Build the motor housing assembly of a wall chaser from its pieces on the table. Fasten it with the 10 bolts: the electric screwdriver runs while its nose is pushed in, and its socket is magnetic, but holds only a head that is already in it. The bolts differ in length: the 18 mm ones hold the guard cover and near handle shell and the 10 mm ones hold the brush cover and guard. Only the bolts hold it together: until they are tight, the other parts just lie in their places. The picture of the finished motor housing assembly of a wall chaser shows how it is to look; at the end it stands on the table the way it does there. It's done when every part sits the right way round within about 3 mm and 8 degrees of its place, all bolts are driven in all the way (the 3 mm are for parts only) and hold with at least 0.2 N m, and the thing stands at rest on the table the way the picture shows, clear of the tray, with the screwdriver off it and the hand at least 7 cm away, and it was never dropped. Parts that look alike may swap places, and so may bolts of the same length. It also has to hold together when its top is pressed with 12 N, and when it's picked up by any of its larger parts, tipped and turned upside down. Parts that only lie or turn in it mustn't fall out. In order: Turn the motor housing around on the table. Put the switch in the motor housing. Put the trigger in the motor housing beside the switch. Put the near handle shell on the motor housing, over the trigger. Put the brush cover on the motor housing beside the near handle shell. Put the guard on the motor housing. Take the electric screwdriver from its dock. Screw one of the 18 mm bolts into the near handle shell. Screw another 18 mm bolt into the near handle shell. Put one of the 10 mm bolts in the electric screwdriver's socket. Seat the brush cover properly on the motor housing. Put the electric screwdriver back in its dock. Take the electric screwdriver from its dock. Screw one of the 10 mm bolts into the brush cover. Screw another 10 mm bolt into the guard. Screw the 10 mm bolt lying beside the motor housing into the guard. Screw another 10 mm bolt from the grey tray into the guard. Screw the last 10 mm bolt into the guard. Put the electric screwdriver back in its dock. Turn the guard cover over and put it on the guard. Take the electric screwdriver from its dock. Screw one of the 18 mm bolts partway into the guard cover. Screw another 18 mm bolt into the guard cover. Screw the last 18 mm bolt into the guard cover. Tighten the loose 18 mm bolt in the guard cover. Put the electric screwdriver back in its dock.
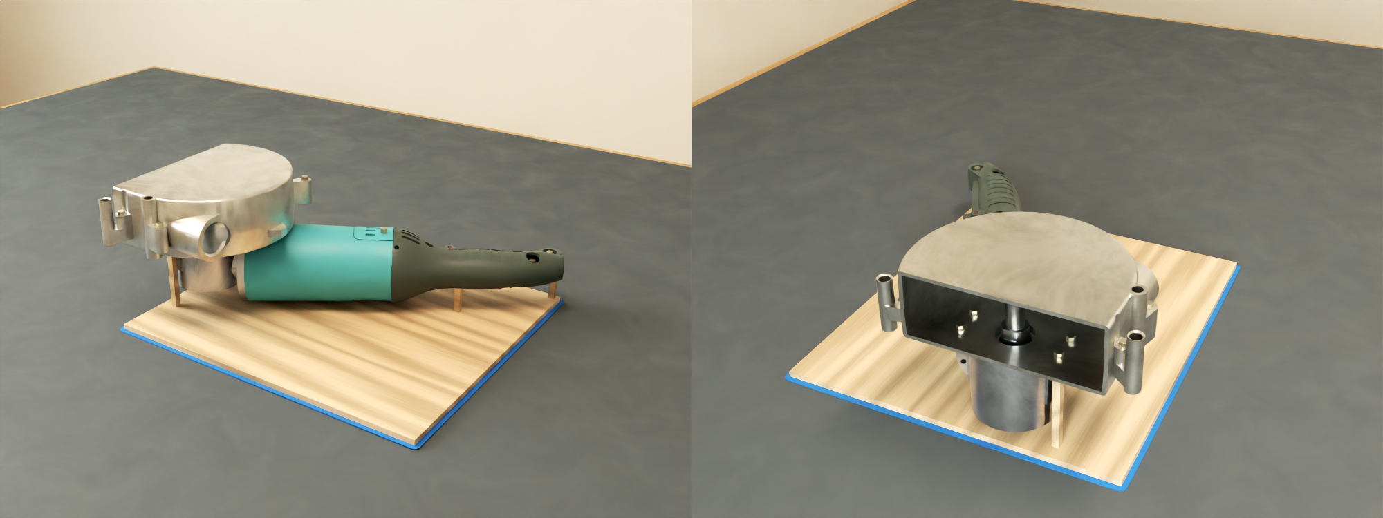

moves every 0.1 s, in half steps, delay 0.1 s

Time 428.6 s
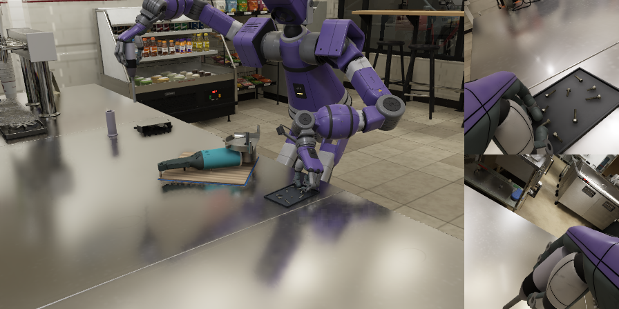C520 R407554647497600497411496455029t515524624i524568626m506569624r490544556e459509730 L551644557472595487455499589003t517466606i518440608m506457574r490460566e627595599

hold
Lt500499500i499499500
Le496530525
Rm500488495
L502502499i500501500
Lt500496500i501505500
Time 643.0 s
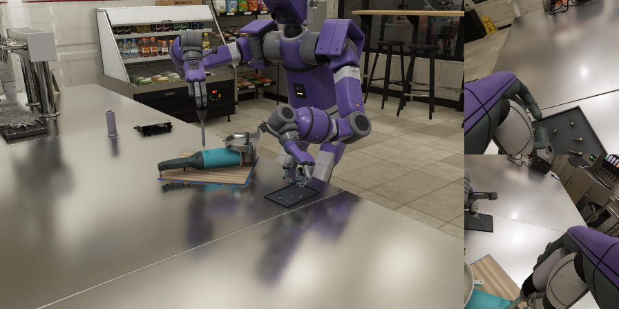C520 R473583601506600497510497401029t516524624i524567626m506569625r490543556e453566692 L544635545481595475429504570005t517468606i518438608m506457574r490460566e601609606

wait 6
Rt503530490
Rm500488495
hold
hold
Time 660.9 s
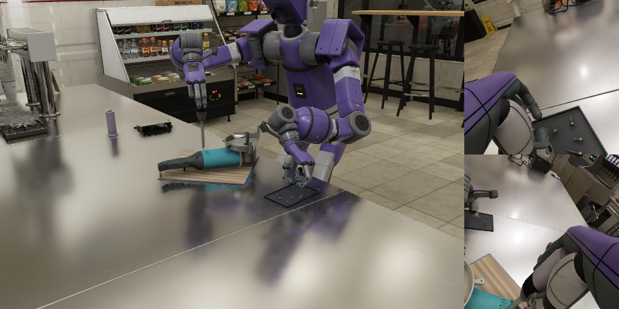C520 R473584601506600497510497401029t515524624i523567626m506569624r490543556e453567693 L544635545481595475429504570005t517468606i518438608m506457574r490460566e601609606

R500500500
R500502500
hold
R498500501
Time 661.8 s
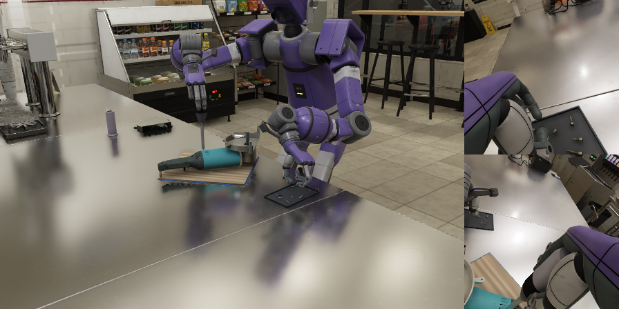C520 R473585601506600497510497401029t515524624i523567626m506569624r490543556e453567693 L544635545481595475429504570005t517468606i518438608m506457574r490460566e601609606

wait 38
Rt502530490
hold
hold
Rm500487494
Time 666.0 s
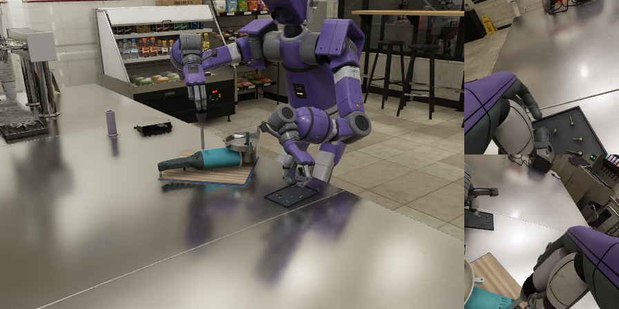C520 R473585601506600497510497401029t514524624i523567626m506569624r490543556e453567693 L544635545481595475429504570005t517468606i518438608m506457574r490460566e601609606

Rt503530490
hold
Rm500487495
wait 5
Rt504530490
hold
R500502500
R500508500500502500500
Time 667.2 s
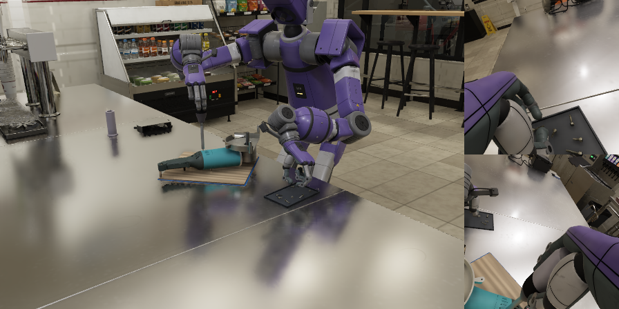C520 R473585601506600497510497401029t515524624i523567626m506569624r490543556e453567693 L544635545481595475429504570005t517468606i518438608m506457574r490460566e601609606

R501512502
R501514502
R500512500
R500512500
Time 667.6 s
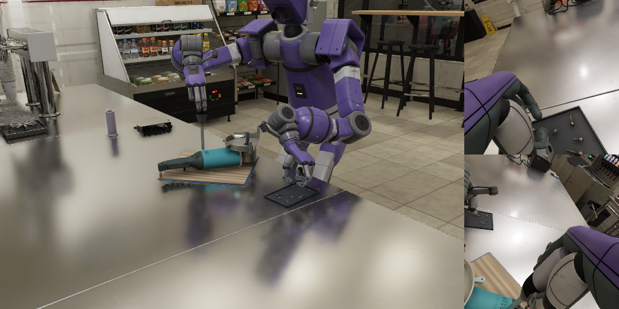C520 R473586601506600497509496400029t515524624i523567626m506569624r490543556e453568693 L544635545481595475429504570005t517468606i518438608m506457574r490460566e601609606

hold
R498512501
R498512501
hold
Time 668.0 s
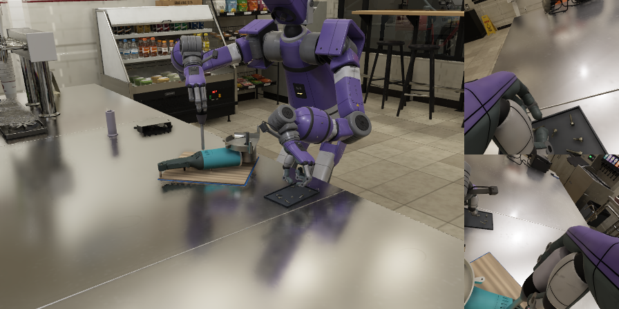C520 R473587601506600497509496401029t515524624i523567626m506569624r490543556e453568693 L544635545481595475429504570005t517468606i518438608m506457574r490460566e601609606

R500512500
hold
R499514503
R499514503
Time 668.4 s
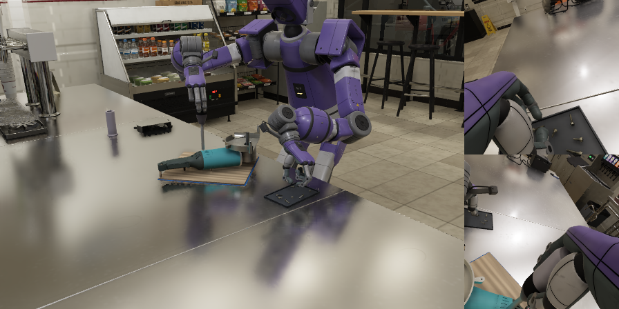C520 R473587601506600497509496401029t515524624i523567626m506569624r490543556e453568693 L544635545481595475429504570005t517468606i518438608m506457574r490460566e601609606

hold
hold
hold
hold
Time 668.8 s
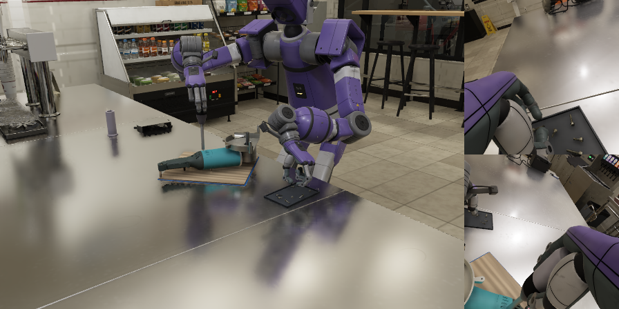C520 R473587601506600496509496401029t515524624i523567626m506569624r490543556e453569694 L544635545481595475429504570005t517468606i518438608m506457574r490460566e601609606

hold
hold
hold
hold
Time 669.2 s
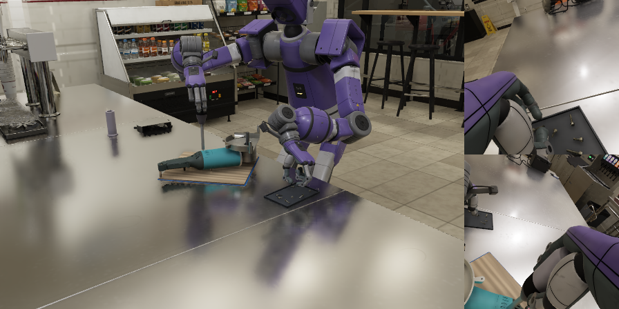C520 R473587601506600496509496401029t515524624i523567626m506569624r490543556e453569694 L544635545481595475429504570005t517468606i518438608m506457574r490460566e601609606

hold
R500512500
Rm499490497
R508498497499498498500t513521493i498482494m500495499
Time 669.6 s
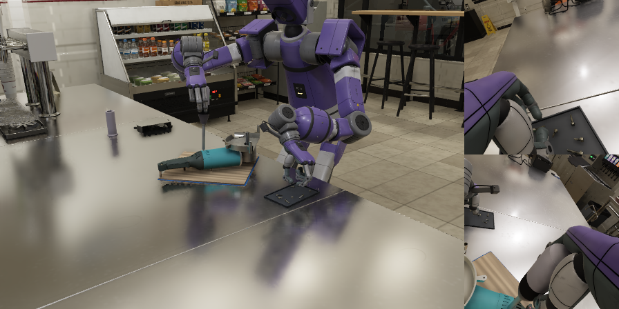C520 R472587602505600497509496400014t507533621i523564625m506560621r490543556e453569694 L544635545481595475429504570005t517468606i518438608m506457574r490460566e601609606

Rt503508497i500492498m500496500
R503494503500500500500
Rt502510497i498491498m500495500
Rt502511496i498490497m500495499
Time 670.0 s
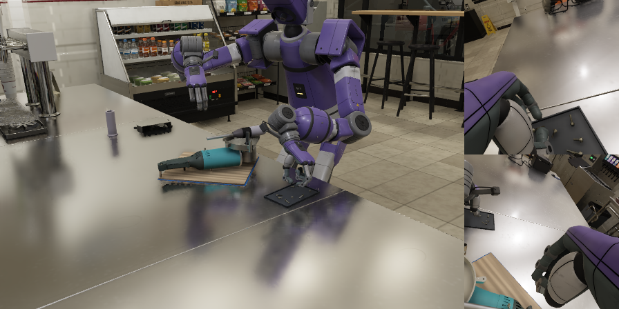C520 R473587601506600497510496401000t516548618i523554623m506555621r490543556e453569694 L544635545481595475429504570005t517468606i518438608m506457574r490460566e601609606

R499504498t502512495i498489496m499494498
R500502500t503513494i498487495m499493497
hold
R498504501t503513494
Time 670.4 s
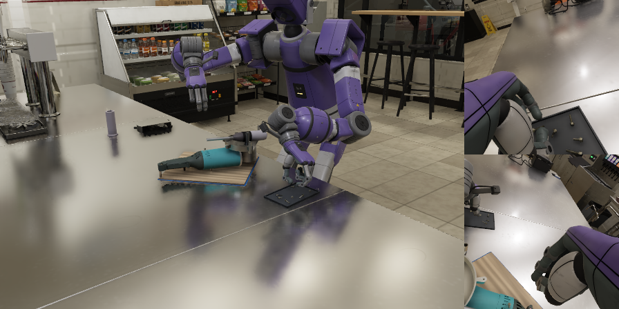C520 R473587601506600497510496401000t515549619i523553624m505553621r490543556e453569694 L544635545481595475429504570005t517468606i518438608m506457574r490460566e601609606

R500510500t503514494m500493498
R500514500i497488495
R500514500t503515493m500493497
R500514500i497486495m500492496
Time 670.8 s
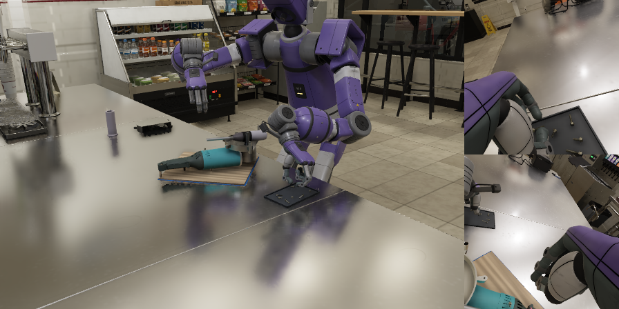C520 R473589601506600497510496401000t515549620i523553624m505553623r490543556e453570694 L544635545481595475429504570005t517468606i518438608m506457574r490460566e601609606

R500514500t503516492
R500514500i497486494
R500512500t503517492i496486494m499492496
R500512500
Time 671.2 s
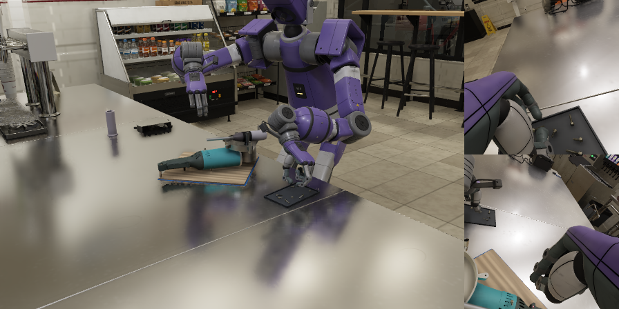C520 R473592601506600497510496401000t516548620i524551625m506552623r490543556e454571695 L544635545481595475429504570005t517468606i518438608m506457574r490460566e601609606

R500514500
R500514500t503517491m500492496
R500514500
R500514500
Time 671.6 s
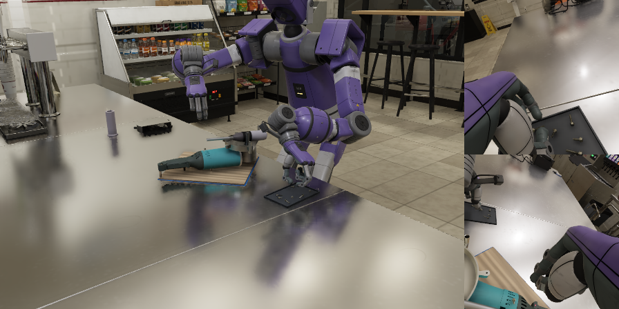C520 R473595601506600497510496401000t515549620i523552625m505551623r490543556e454573695 L544635545481595475429504570005t517468606i518438608m506457574r490460566e601609606

R500514500
R500514500
R500514500
R500510500
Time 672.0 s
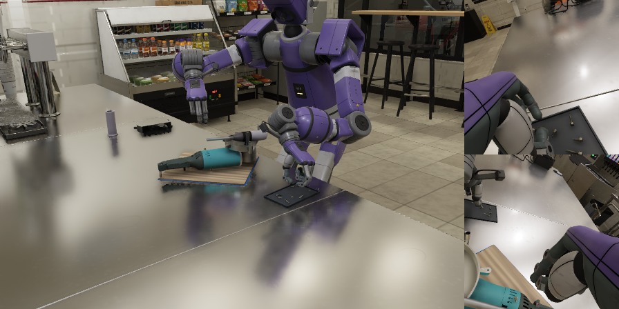C520 R473598601506600497510496401000t515549620i523552625m505551623r490543556e454574696 L544635545481595475429504570005t517468606i518438608m506457574r490460566e601609606

hold
hold
hold
hold
Re520540486
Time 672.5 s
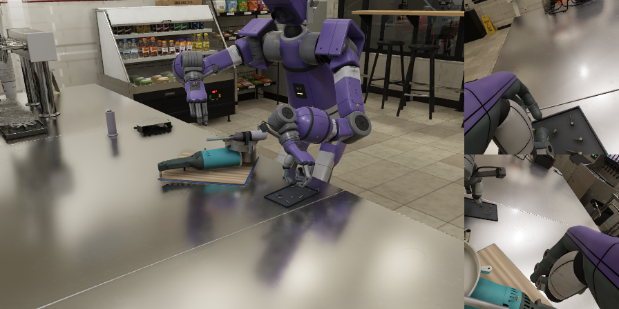C520 R473599601506600497510496401000t515549620i523552625m505551623r490543556e454575696 L544635545481595475429504570005t517468606i518438608m506457574r490460566e601609606

hold
R500504500
R500504500
R500512500500502500500
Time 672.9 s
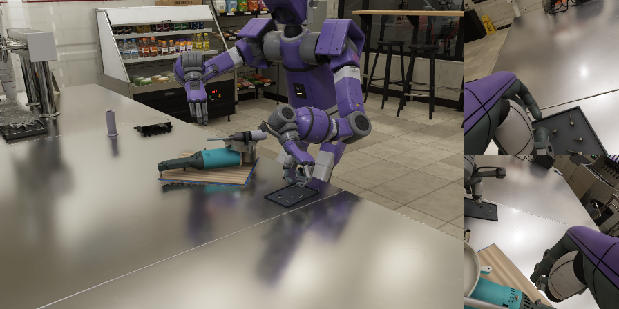C520 R473600601506600497510496401000t515549620i523552625m505551623r490543556e457580695 L544635545481595475429504570005t517468606i518438608m506457574r490460566e601609606

R500514500
R500514500
R500514500
R500514500
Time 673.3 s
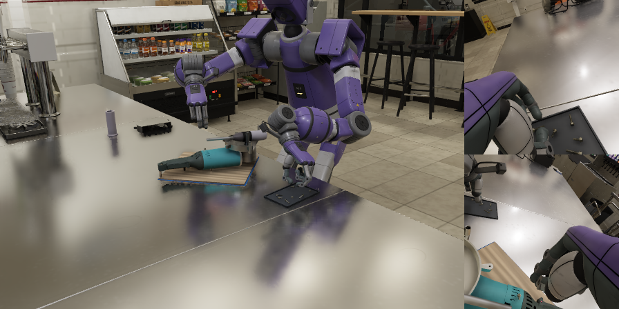C520 R473603601506600497509496400000t515549620i523552625m505551623r490543556e457582695 L544635545481595475429504570005t517468606i518438608m506457574r490460566e601609606

R500514500
R500514500
R500514500
R500512500
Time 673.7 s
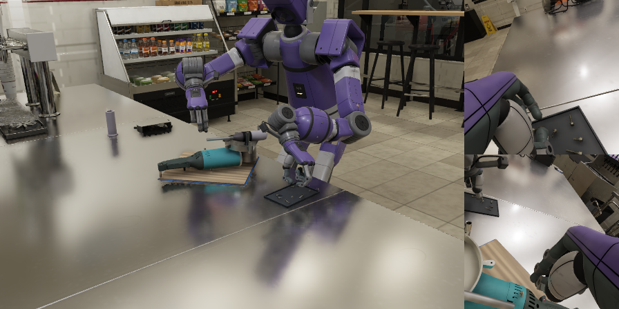C520 R473606601506600497509496400000t515549620i523552625m505551623r490543556e458583696 L544635545481595475429504570005t517468606i518438608m506457574r490460566e601609606

R500512500
R500514500
R500514500
R498514501
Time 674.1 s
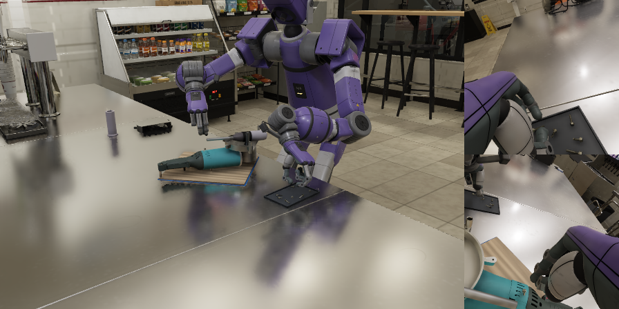C520 R473608601506600497509496400000t515549620i523552625m505551623r490543556e458584696 L544635545481595475429504570005t517468606i518438608m506457574r490460566e601609606

R498514501
R500512500
R500508500
hold
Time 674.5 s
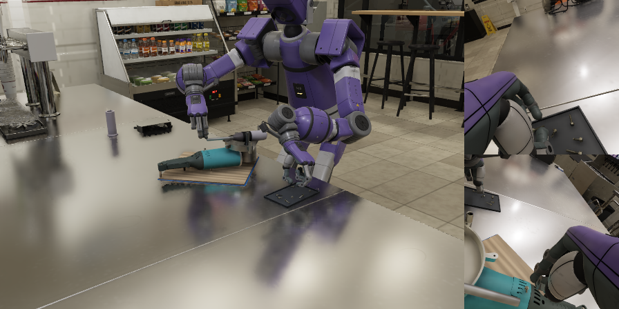C520 R473611601506600497509496400000t515549620i523552625m505551623r490543556e459585697 L544635545481595475429504570005t517468606i518438608m506457574r490460566e601609606

hold
hold
Re518528491
hold
hold
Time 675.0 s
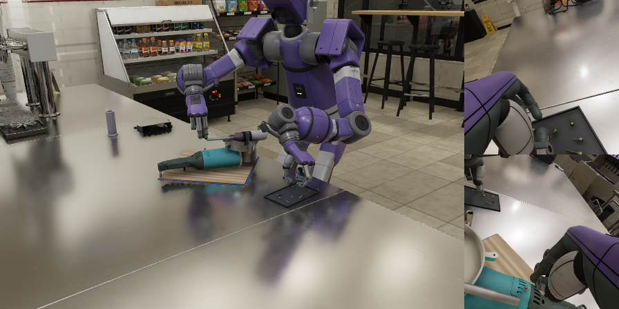C520 R473611601506600497509496400000t515549620i523552625m505551623r490543556e460588697 L544635545481595475429504570005t517468606i518438608m506457574r490460566e601609606

R500500500
R500508500
R500512500
R502514499
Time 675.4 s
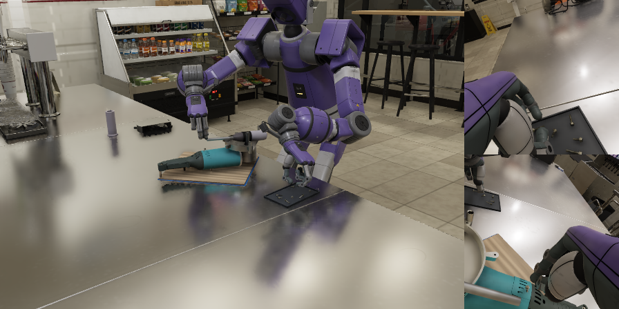C520 R473612601506600497509496400000t515549620i523552625m505551623r490543556e461590696 L544635545481595475429504570005t517468606i518438608m506457574r490460566e601609606

R500514500
R500514500
R500514500
R500514500
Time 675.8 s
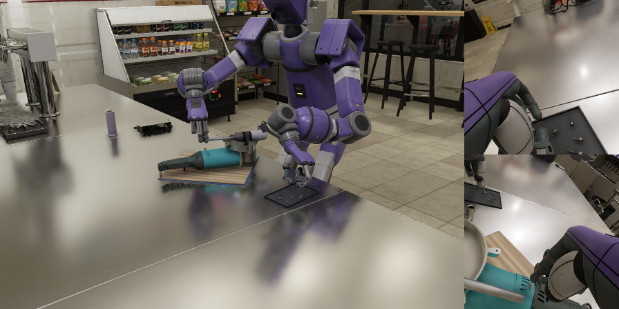C520 R473615601506600497509496400000t515549620i523552625m505551623r490543556e462590697 L544635545481595475429504570005t517468606i518438608m506457574r490460566e601609606

R500512500
R500514500
R500514500
R500514500
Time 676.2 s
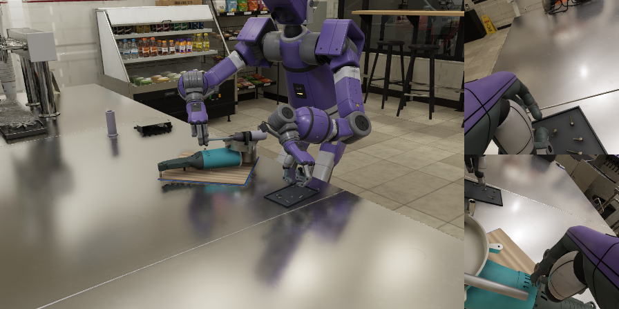C520 R473618601506600497509496400000t515549620i523552625m505551623r490543556e462592698 L544635545481595475429504570005t517468606i518438608m506457574r490460566e601609606

R500512500
R500514500
R498514501
R500508500
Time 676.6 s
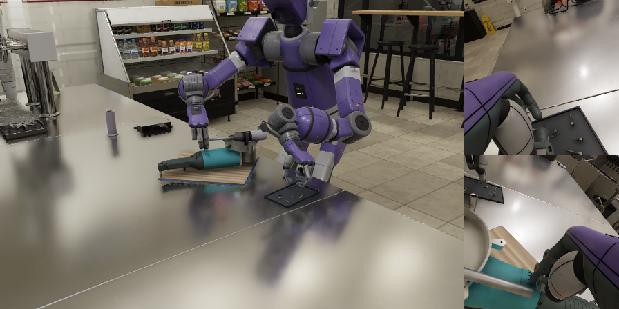C520 R473621601506600497509496400000t515549620i523552625m505551623r490543556e463593698 L544635545481595475429504570005t517468606i518438608m506457574r490460566e601609606

R500508500
R500510500
R500514500
R500516500i497486494
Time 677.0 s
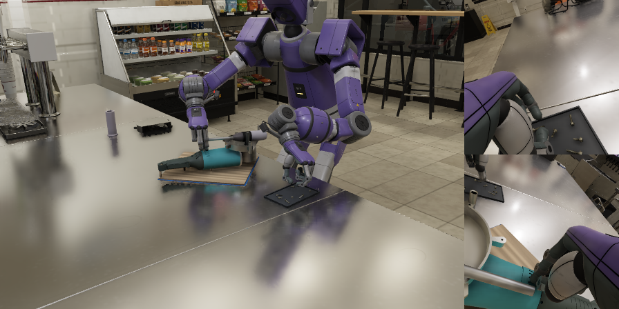C520 R473622601506600496509496401000t515549620i523551625m505551623r490543556e463593698 L544635545481595475429504570005t517468606i518438608m506457574r490460566e601609606

Rm500491495
R501516504
R502516506t503517492i495491496
R502516506
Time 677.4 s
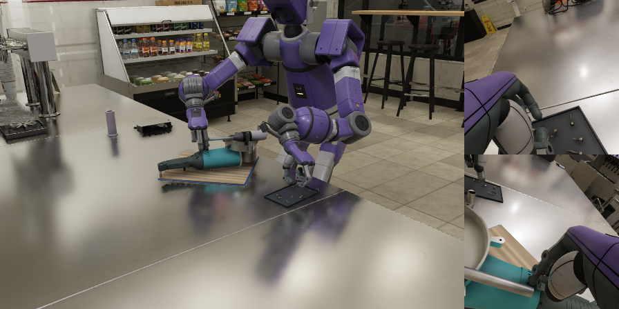C520 R473622600506600496509495401000t515550620i525546624m505551623r490543556e463594698 L544635545481595475429504570005t517468606i518438608m506457574r490460566e601609606

hold
R499518503t503515492m500491495
R499518503503502501500t503510495i497493497m500493497r500500501
Rt502505498i498496498m501496498
